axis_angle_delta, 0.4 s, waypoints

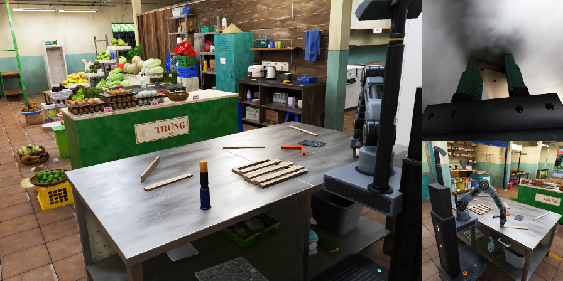R 345 -325 774, -1 0 -100, 79 62 -1, 34. Base. Camera -688 1337 1415, 80 -53 -28, -56 -83 -4

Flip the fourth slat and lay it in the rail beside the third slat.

position: 0.0 0.1 0.6; rotation: 0.98 0.17 0.03 0.7; gripper: 0.0
base: 0.0 0.0 0.0
